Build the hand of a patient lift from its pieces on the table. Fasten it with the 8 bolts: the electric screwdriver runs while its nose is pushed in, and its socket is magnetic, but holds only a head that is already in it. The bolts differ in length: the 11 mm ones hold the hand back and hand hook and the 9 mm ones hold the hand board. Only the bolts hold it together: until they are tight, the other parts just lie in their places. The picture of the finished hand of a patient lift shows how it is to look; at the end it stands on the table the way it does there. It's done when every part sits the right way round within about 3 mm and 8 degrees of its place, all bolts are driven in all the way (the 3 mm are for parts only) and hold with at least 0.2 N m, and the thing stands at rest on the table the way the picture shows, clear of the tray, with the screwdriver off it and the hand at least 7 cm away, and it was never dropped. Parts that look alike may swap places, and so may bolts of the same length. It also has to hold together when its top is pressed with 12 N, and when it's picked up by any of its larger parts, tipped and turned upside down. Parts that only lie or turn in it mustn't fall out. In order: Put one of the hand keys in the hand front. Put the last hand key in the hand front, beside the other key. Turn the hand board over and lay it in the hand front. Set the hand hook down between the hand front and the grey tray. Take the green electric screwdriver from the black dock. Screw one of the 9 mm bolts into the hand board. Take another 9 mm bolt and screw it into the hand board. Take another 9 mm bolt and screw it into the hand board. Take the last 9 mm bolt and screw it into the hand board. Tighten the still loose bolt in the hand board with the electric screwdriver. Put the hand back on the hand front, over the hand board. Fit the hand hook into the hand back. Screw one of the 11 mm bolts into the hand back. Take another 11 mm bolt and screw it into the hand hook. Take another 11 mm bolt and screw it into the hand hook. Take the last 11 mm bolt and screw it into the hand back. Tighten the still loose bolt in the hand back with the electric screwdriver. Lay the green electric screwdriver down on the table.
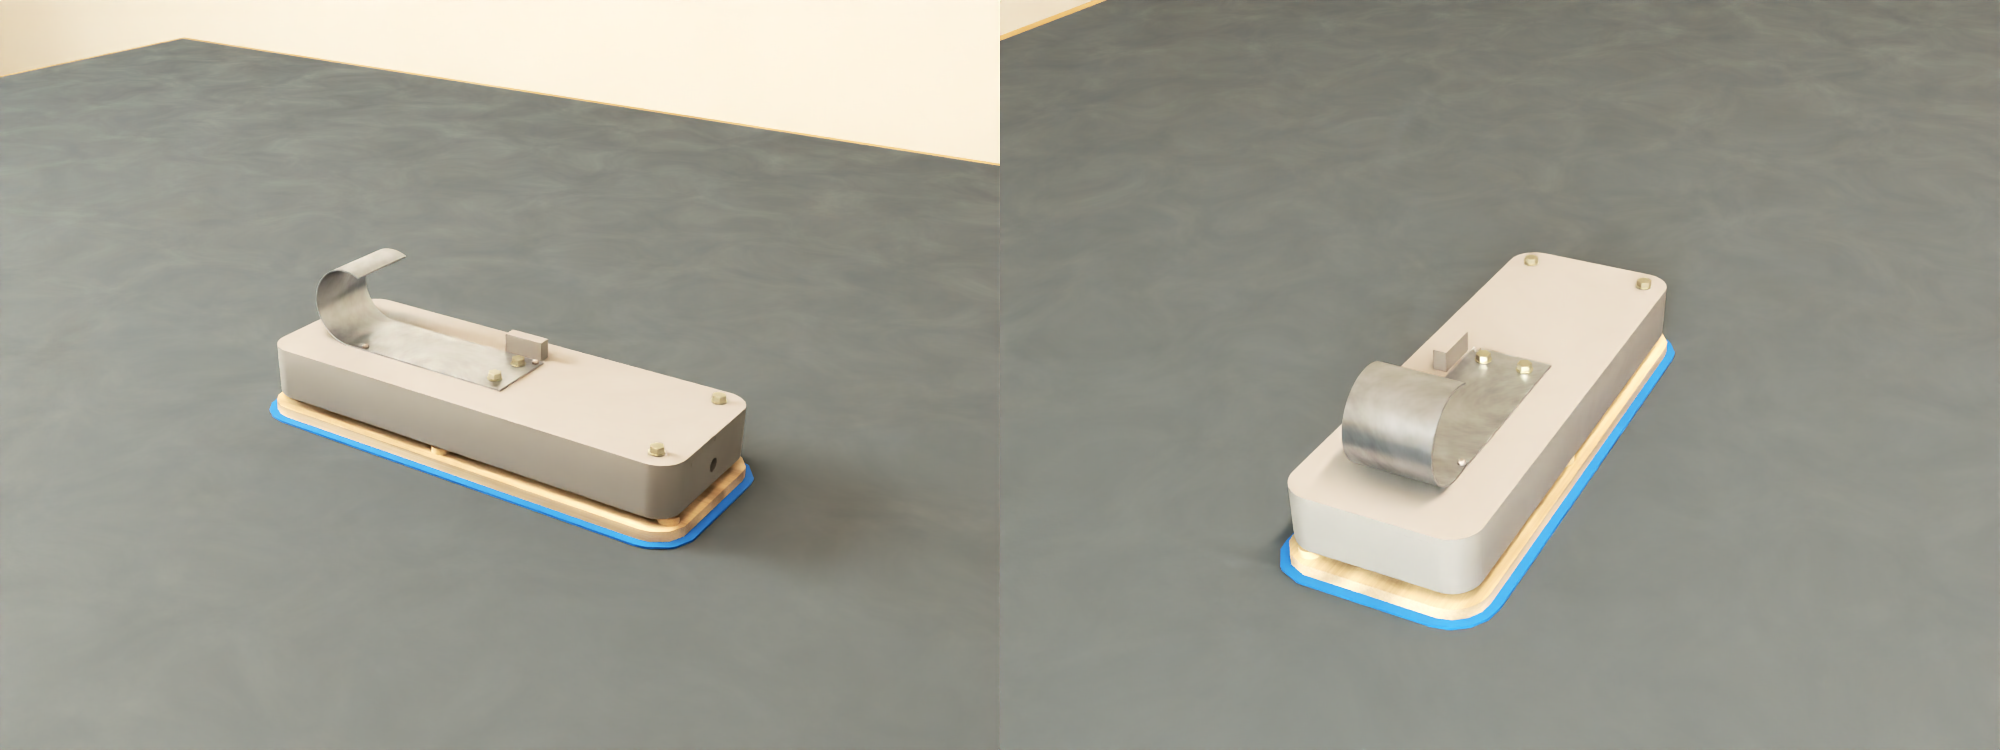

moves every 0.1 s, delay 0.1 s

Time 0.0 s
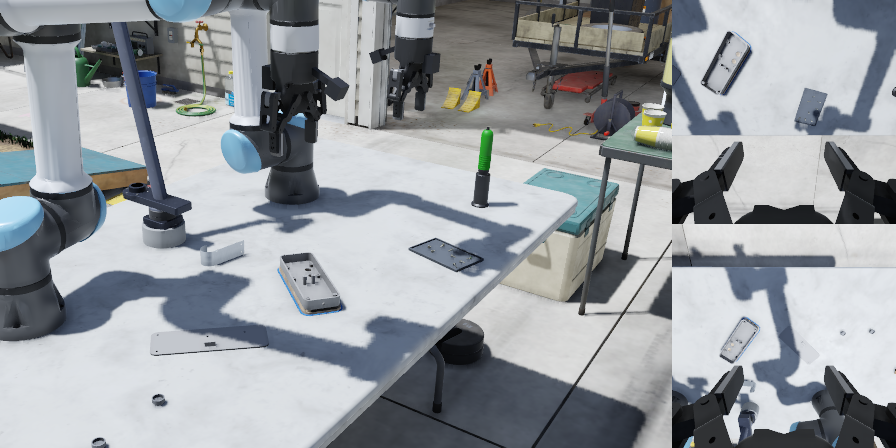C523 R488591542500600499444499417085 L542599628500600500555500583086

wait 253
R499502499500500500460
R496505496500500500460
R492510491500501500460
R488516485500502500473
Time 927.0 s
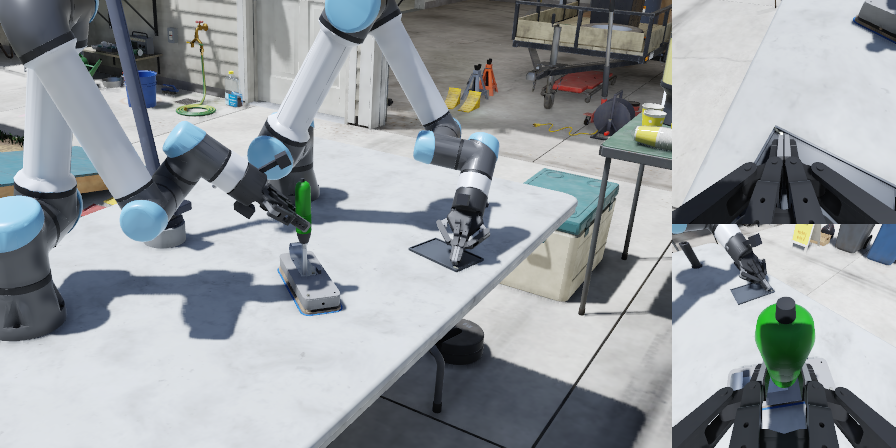C523 R488647597578561514518499402031 L573681629474571434407500536000

L500502499
L500500500
hold
L500502499
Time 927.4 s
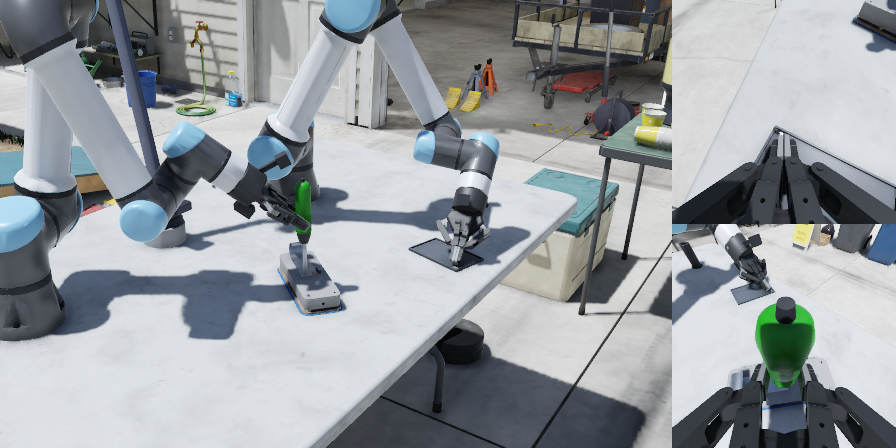C523 R488647597578561514518499402031 L573681629474571434407500536000

L500500500
hold
L499502499
L500500500
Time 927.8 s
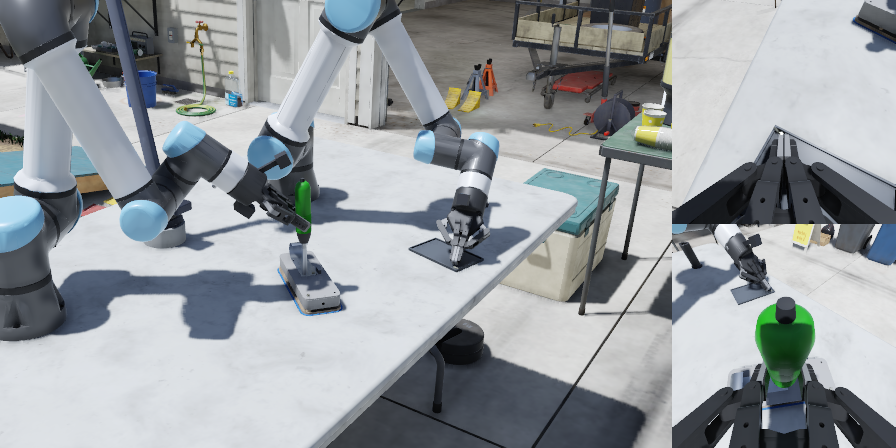C523 R488647597578561514518499402031 L573681629474571434407500536000

hold
L500502499
L500500500
hold
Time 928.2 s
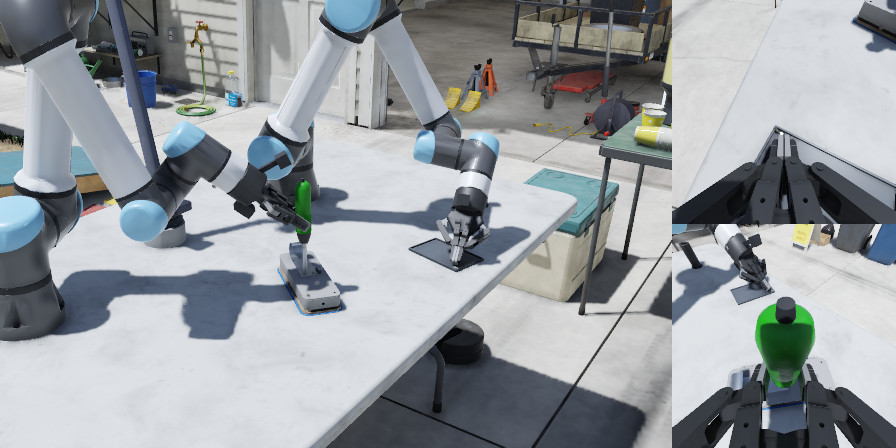C523 R488647597578561514518499402031 L573681629474571434407500536000

L499502499
L500500500
hold
L500502499
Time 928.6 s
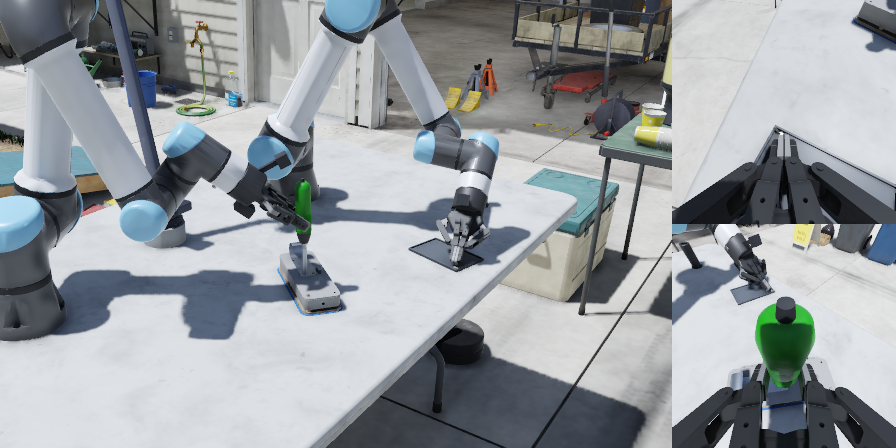C523 R488647597578561514518499402031 L573681629474571434407500536000

L500500499
hold
L499502499
hold
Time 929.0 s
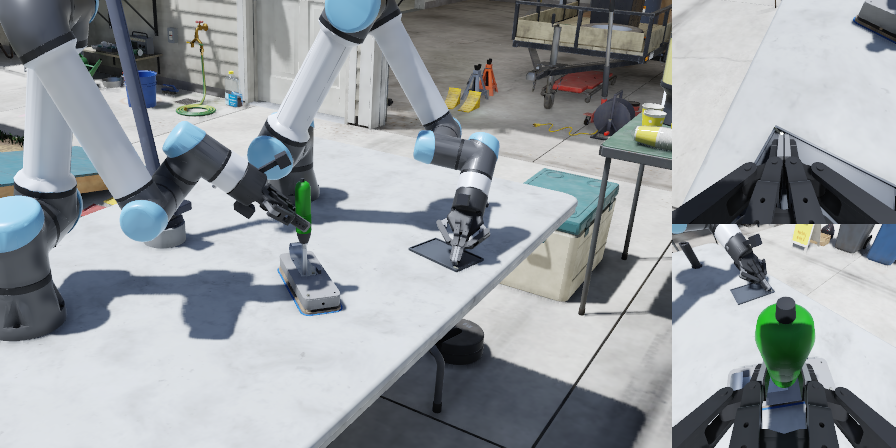C523 R488647597578561514518499402031 L573681629474571434407500536000

L500500500
hold
L499501500
L500497500
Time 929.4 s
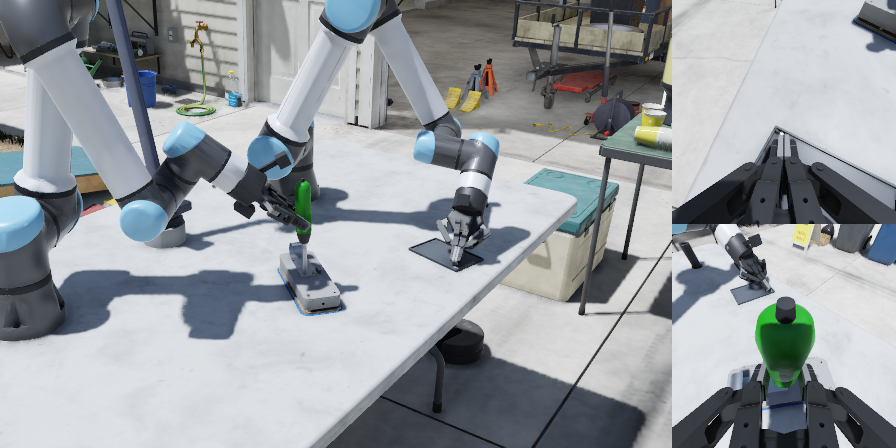C523 R488647597578561514518499402031 L573681629474571434407500536000

L500494500501499500500
R500499500 L500492498504498499500
L499491497507497499500
L501503501498501500500
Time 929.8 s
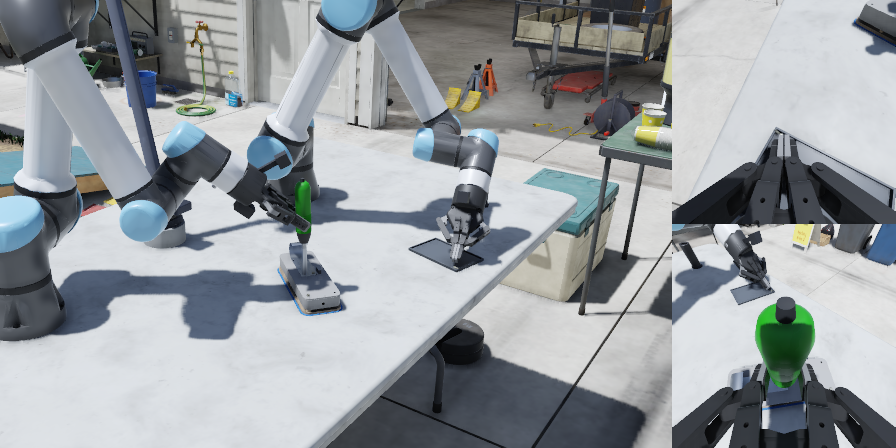C523 R488647597578561514518499402031 L573679628475573436406499535000

hold
L500505502
R500499500500500500500
L500500501
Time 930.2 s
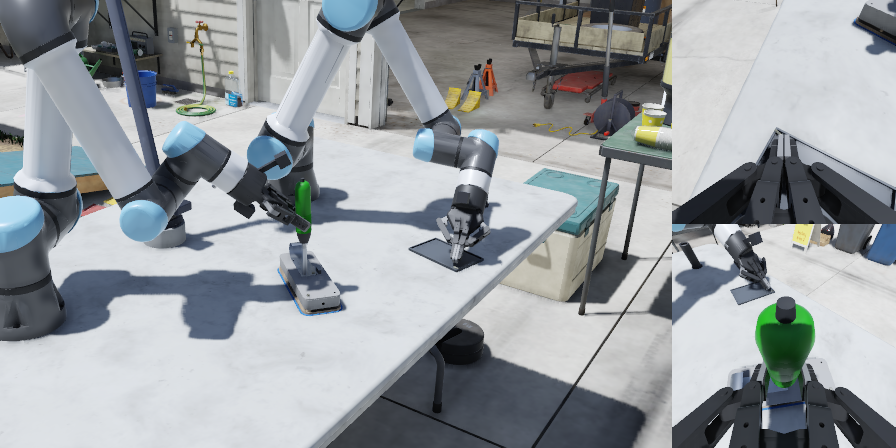C523 R488647597578561514518499402031 L573680629475571435407500536000

L499500500
hold
hold
hold
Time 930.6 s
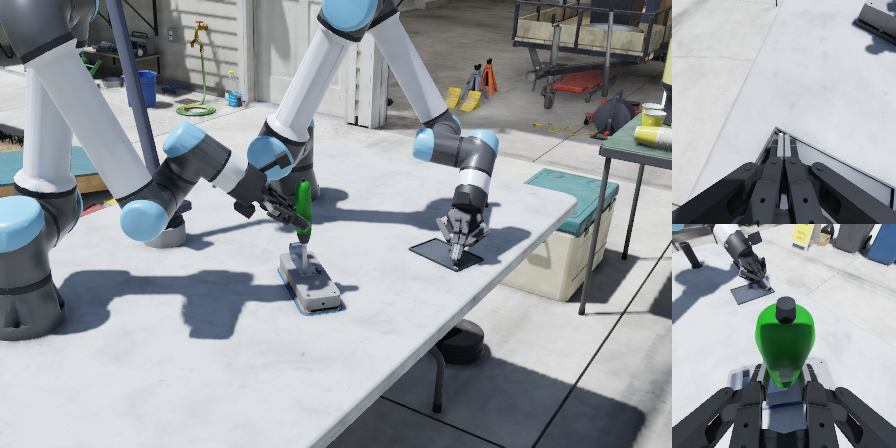C523 R488647597578561514518499402031 L573680629475571435407500536000

hold
hold
hold
hold
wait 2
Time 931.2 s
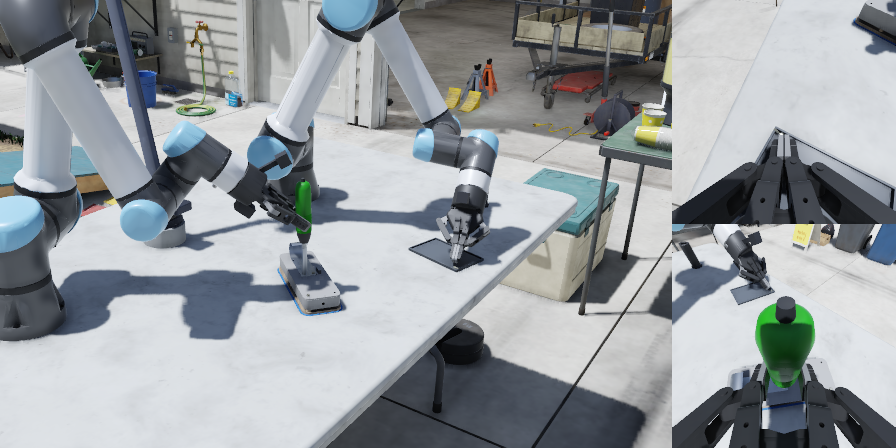C523 R488647597578561514518499402031 L573680629475571435407500536000

hold
hold
hold
hold
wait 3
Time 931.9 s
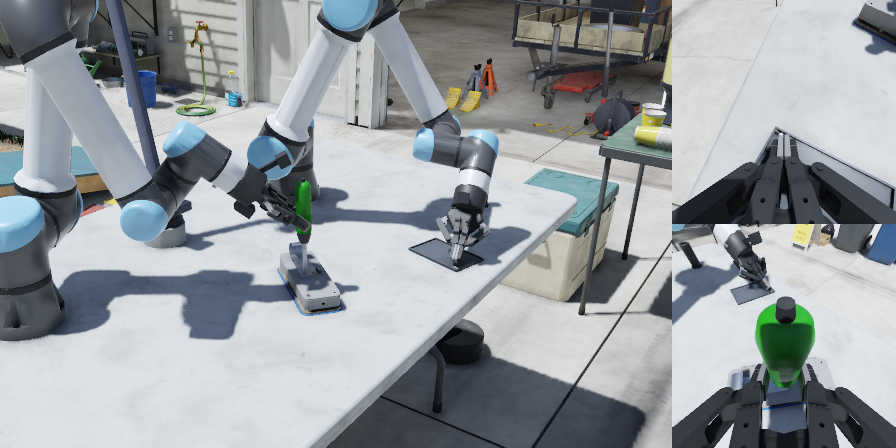C523 R488647597578561514518499402031 L573680629475571435407500536000

hold
hold
hold
hold
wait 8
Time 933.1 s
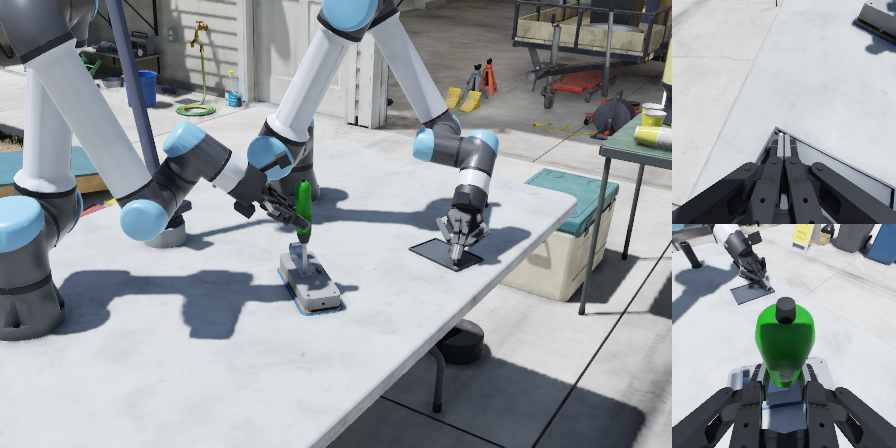C523 R488647597578561514518499402031 L573680629475571435407500536000

hold
hold
hold
hold
hold
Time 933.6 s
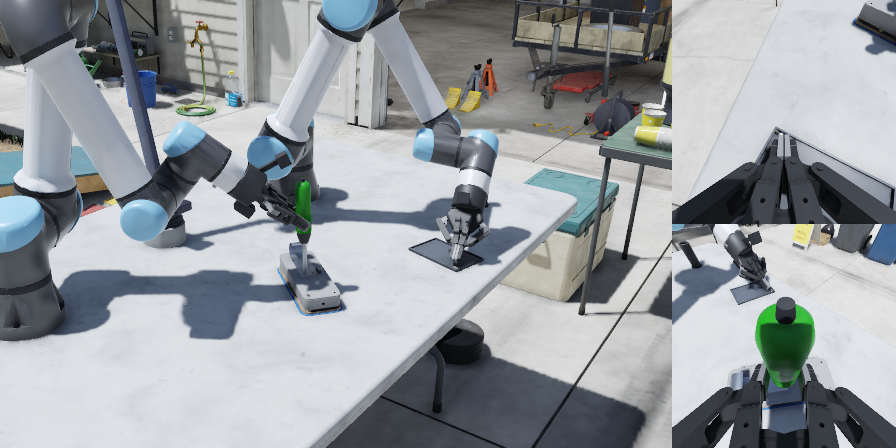C523 R488647597578561514518499402031 L573680629475571435407500536000

hold
hold
L500498500
L500496499501499500500
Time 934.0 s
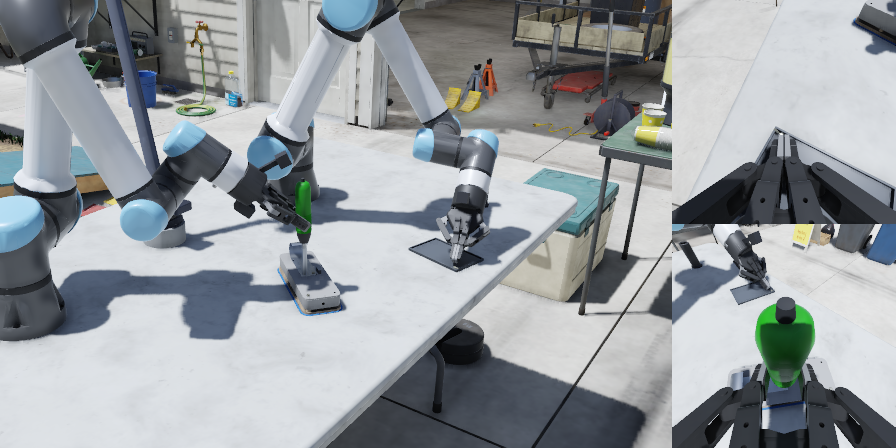C523 R488647597578561514518499402031 L573680629475571435407500536000

L500493498503498500500
R500499501 L500492498506497499500
R500498501 L500491497510495498500
L500492495513494498500
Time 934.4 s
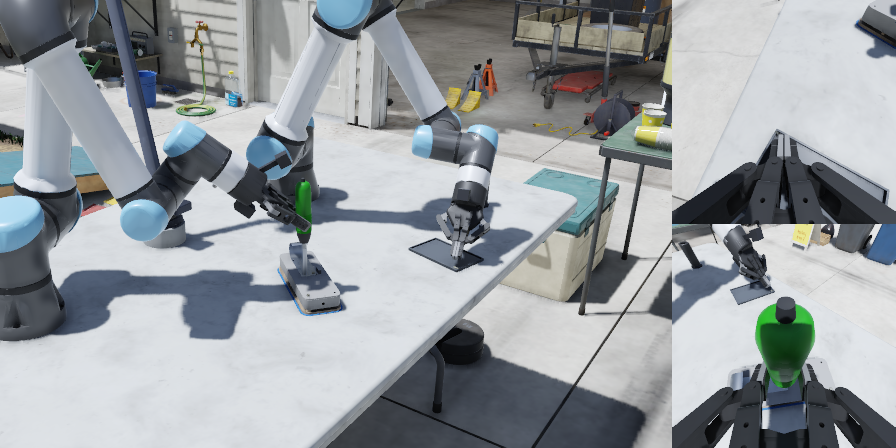C523 R488647597578561513518498402031 L573677628477575437406499533000

R499497500 L500493494514493498500
R499495501 L500494493515492497500
R499494501 L500496493516492497500
R500495500 L500498492516492497500
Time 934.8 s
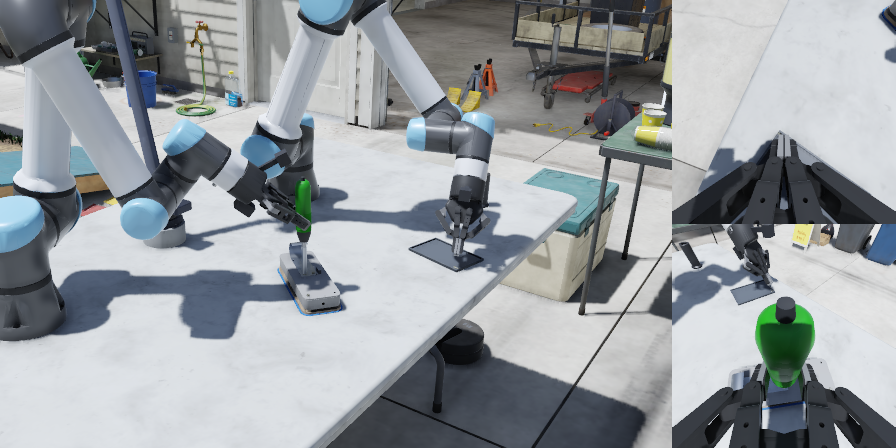C523 R488646597578561513518498402031 L573674626485587452403496522000

R500496499 L499500491516492497500
R500497499 L499501491516492497500
R500497500 L500501491516492497500
L500502492516492497500
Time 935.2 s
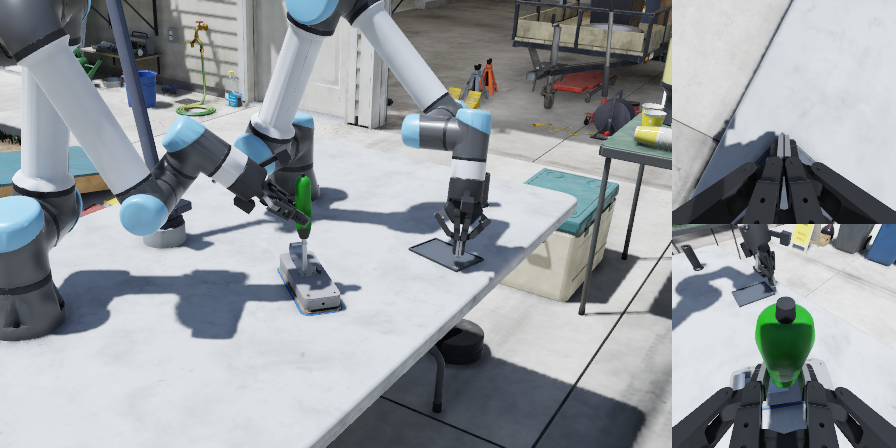C523 R488645597578561514518499402031 L573674622493596473401495509000

L499504493514493497500
L499504494512494498500
L500503495510495498500
L500502497507497499500
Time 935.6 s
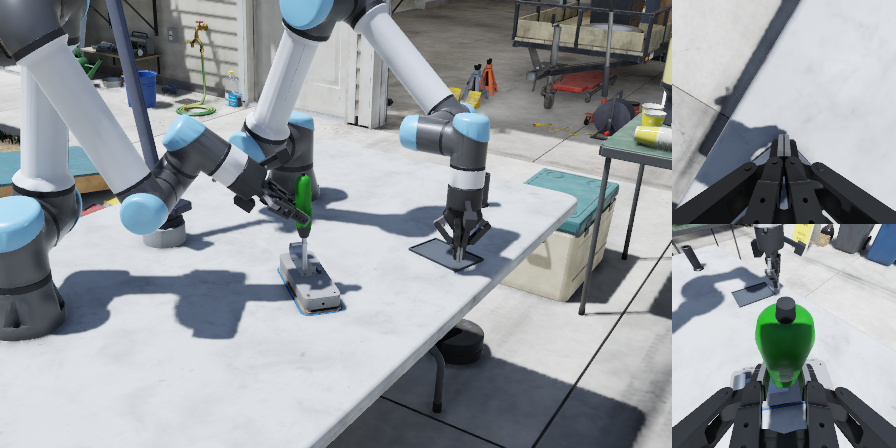C523 R488644597578561513518499402031 L573675619498600493400498498000

L500501498503498499500
hold
hold
hold
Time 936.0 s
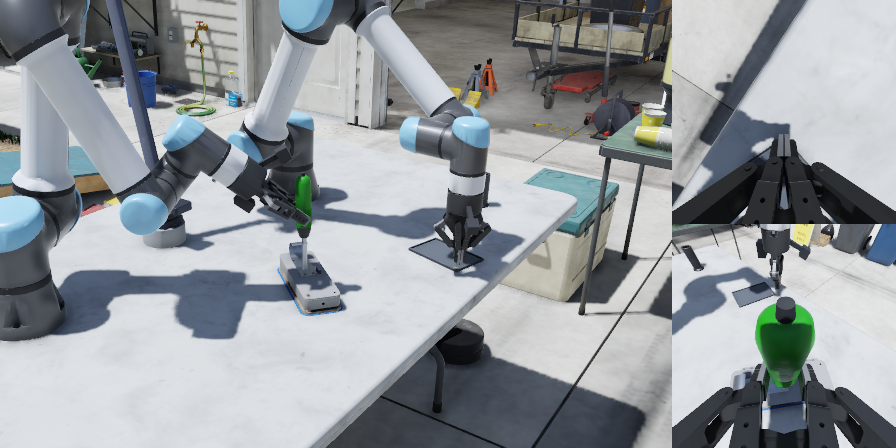C523 R488644597578561514518499402031 L573676618500600500400500494000

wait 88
L500502500
L500505500
L499507500
L499507500
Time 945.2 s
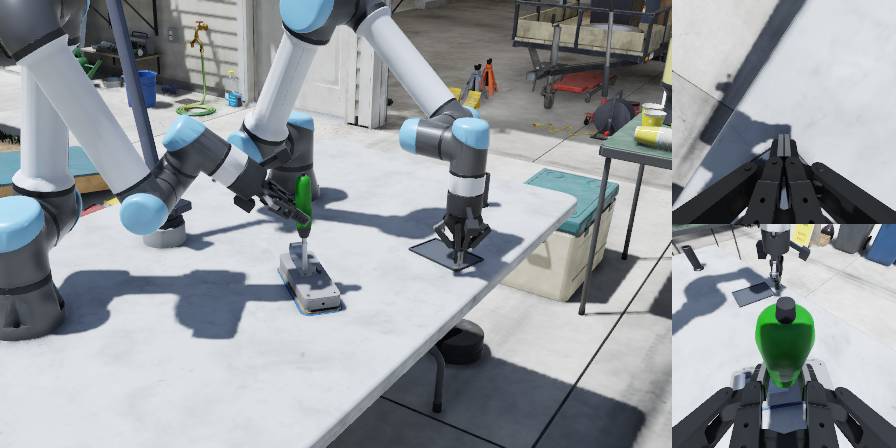C523 R488644597578561514518499402031 L573677618500600500400500494000

L500507500
L501506500
L500504501
L500503503
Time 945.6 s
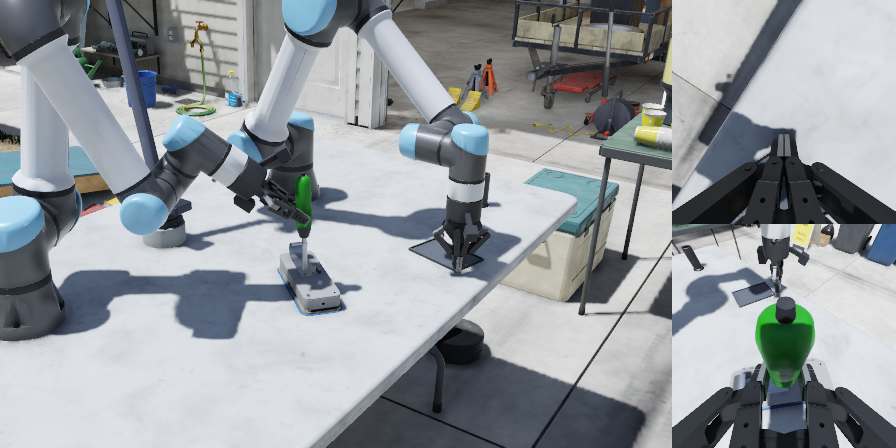C523 R488644597578561514518499402031 L573680618500600500400500494000

L500502504
L500501505
L499500507
L499500508
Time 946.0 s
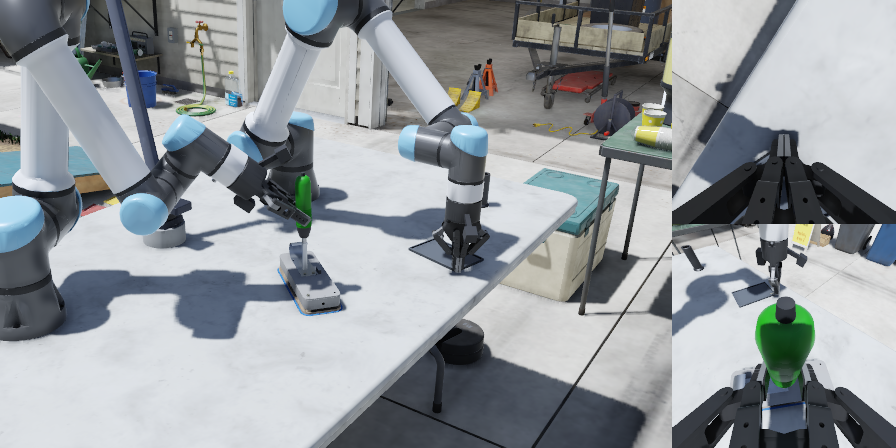C523 R488644597578561514518499402031 L573681620500600500400500494000

L500500508
L500500508
L499500508
L499500507
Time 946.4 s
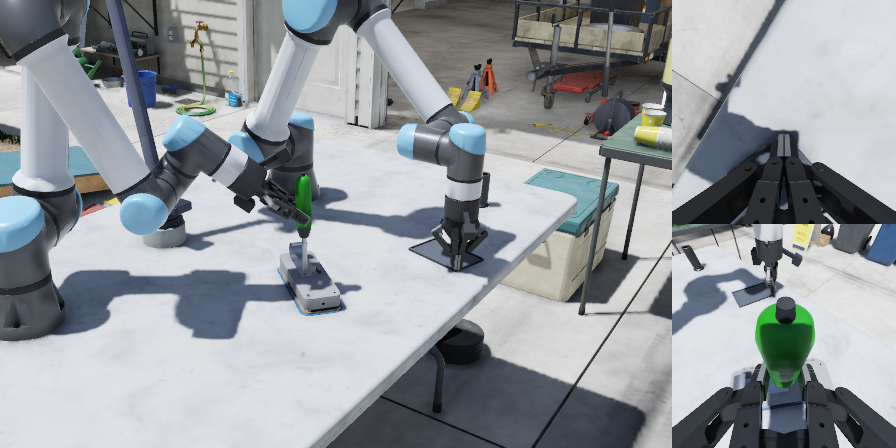C523 R488644597578561514518499402031 L573681623500600499400500494000

L500500508
L500500508
L500499507
L500497506
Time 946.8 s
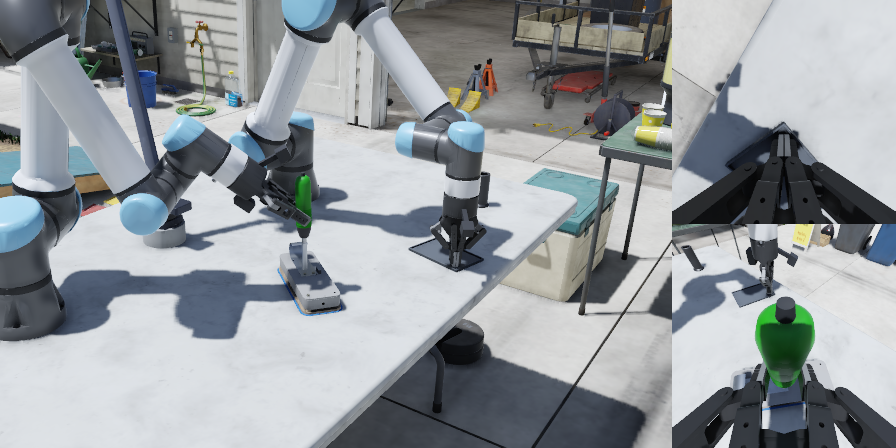C523 R488644597578561514518499402031 L572681627500600499400500494000

L500494505
L500492503
L500491501
L500492500
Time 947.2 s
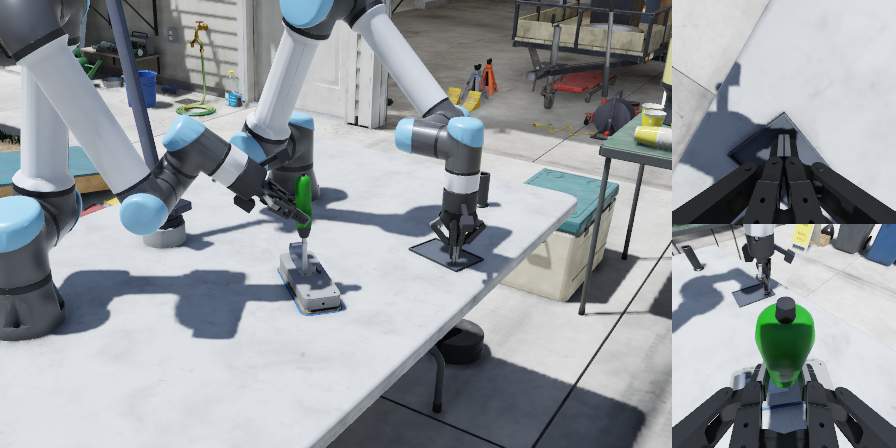C523 R488644597578561514518499402031 L572679629500600499400500494000

L500494500
L500496500
hold
hold
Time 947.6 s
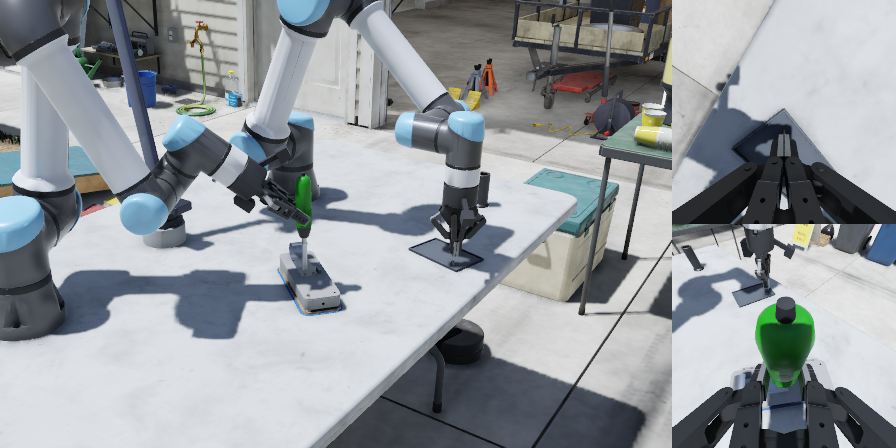C523 R488644597578561514518499402031 L572676629500600499400500494000

hold
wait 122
L500500500501501500530
L500500500501503501500
L500500500501506501500
